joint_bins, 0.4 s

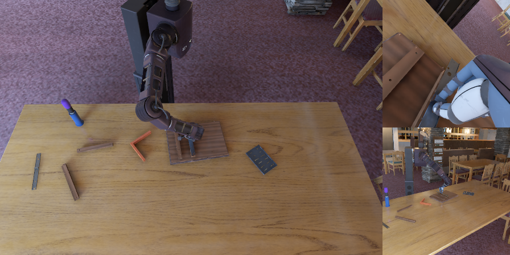R joints 61 69 -107 96 114 -59 -116, 288 -288 61, 0 -3 -100, -60 80 -2, 0, tips 13 30 104, 13 48 105, 5 36 60, -8 34 53, -18 33 48. Torso joints 742. Base. Camera 574 -865 1180, -23 47 -85, 89 46 2

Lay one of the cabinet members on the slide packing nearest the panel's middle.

127 124 126 131 120 134 143 0 128 128 128 128 128 128 128 128 128 128 128 128 128 128 128 128 128 128 128
